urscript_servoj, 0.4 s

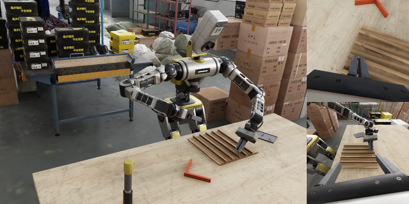R joints 36 80 -37 97 144 -78 85, 390 -282 242, 2 89 -46, 98 8 20, 100. L joints 58 23 -75 76 85 -49 -41, 513 -26 41, 13 -65 -75, -99 -15 -4, 6. Torso joints 386. Base. Camera 1439 -1162 897, -78 48 -39, 50 86 5
servoj([0.6355, 1.3906, -0.6474, 1.6899, 2.5086, -1.3549, 1.4753]) # right
rq_move(23) # right
servoj([1.0156, 0.3948, -1.3072, 1.3277, 1.4864, -0.8631, -0.7207]) # left
rq_move(241) # left
set_torso([0.386])
set_base([0.000, 0.000, 0.0000])

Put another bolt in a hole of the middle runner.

servoj([1.0115, 0.3921, -1.3084, 1.3226, 1.4852, -0.8598, -0.7245]) # left
rq_move(255) # left
